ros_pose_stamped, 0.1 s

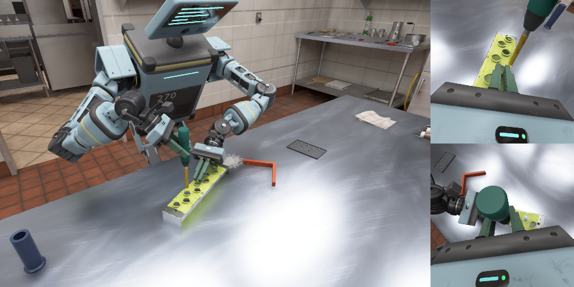R 543 -211 188, 46 55 -70, 77 -64 0, 29. L 541 -166 65, 45 -77 -45, -87 -50 0, 7. Base. Camera 1145 -542 601, -70 52 -49, 60 80 0
right_pose: {position: {x: 0.5435, y: -0.2106, z: 0.1879}, orientation: {x: -0.835, y: -0.391, z: -0.351, w: 0.164}}
right_gripper: {position: 0.0290}
left_pose: {position: {x: 0.5413, y: -0.1665, z: 0.0648}, orientation: {x: 0.738, y: -0.427, z: 0.453, w: 0.261}}
left_gripper: {position: 0.0071}
base: {forward: 0.0000, left: 0.0000, turn_left: 0.000}

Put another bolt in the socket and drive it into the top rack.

right_pose: {position: {x: 0.5446, y: -0.2096, z: 0.1849}, orientation: {x: -0.836, y: -0.391, z: -0.349, w: 0.163}}
right_gripper: {position: 0.0000}
left_pose: {position: {x: 0.5423, y: -0.1657, z: 0.0600}, orientation: {x: 0.741, y: -0.427, z: 0.449, w: 0.258}}
left_gripper: {position: 0.0085}
